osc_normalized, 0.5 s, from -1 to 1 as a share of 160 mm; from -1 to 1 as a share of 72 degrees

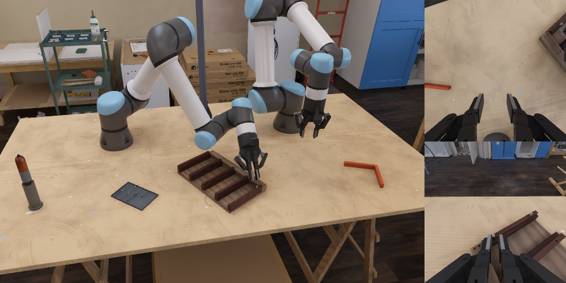R 504 96 840, 76 0 -65, 0 -100 0, 11. L 430 330 951, 0 0 -100, -26 -97 0, 40. Camera 1469 -268 1615, -83 18 -53, 20 98 1

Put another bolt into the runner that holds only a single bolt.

[-0.109, -0.613, 0.218, 0.019, 0.239, -0.132, 0.74, 0.000, 0.001, 0.000, 0.000, 0.000, 0.000, 0.06]
